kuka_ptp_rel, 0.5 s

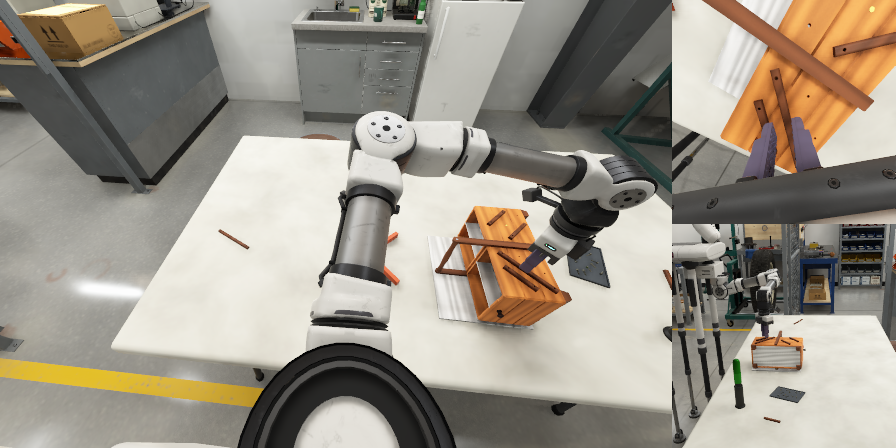R joints -1 105 94 99 76 84 -140, 586 -387 186, 0 0 -100, 70 -72 0, 19. Torso joints 633. Base. Head 5 49. Camera 247 7 661, 65 6 -76, 9 -100 0

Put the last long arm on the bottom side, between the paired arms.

PTP_REL {A1 -13.25, A2 1.80, A3 -2.66, A4 8.04, A5 -1.35, A6 0.01, A7 3.56}
